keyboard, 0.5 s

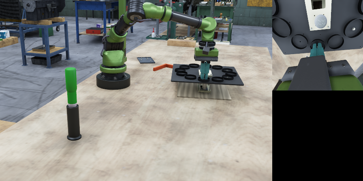R 303 399 1338, 0 100 0, 100 0 -6, 5. Camera 504, 0 33 94, 100 -1 0

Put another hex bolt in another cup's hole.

> f1 w2 x4
